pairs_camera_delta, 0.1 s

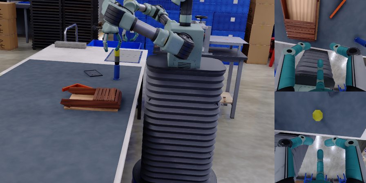R -63 -343 2128, -5 95 32, 48 -26 84, 32, tips 0 -29 134, 18 11 133, -18 10 133. L -158 -248 1805, -4 95 32, -60 -28 75, 60, tips 0 38 146, 33 -19 147, -33 -19 147. Base. Camera 652, 5 -94 -33

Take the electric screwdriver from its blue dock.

R: position x=+2 y=-1 z=+4 rotation rx=+0.2 ry=+0.8 rz=+0.1 grip=-12 thumb thumb_x=+0 thumb_y=+8 thumb_z=-2 index index_x=-4 index_y=-3 index_z=-1 middle middle_x=+4 middle_y=-2 middle_z=+0 | L: position x=+13 y=-28 z=+69 rotation rx=+0.9 ry=-7.9 rz=-3.0 grip=-1 thumb thumb_x=+0 thumb_y=+0 thumb_z=+0 index index_x=+0 index_y=+0 index_z=+0 middle middle_x=+0 middle_y=+0 middle_z=+0 | base forward=+0 left=+0 turn_left=+0.0
